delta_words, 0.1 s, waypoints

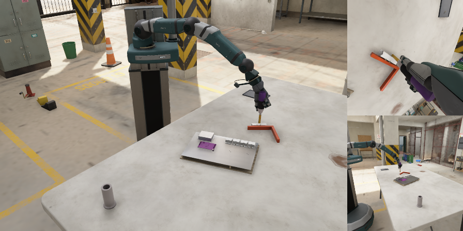R 438 685 1300, 20 51 -84, 58 63 52, 0, tips 72 92 78, 22 51 85, 5 42 72. Base. Camera 815, -2 48 88, 100 4 0

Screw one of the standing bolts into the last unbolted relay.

R up 1 away 1 tipaway 0t492503502i500498494m500501493 B500500500
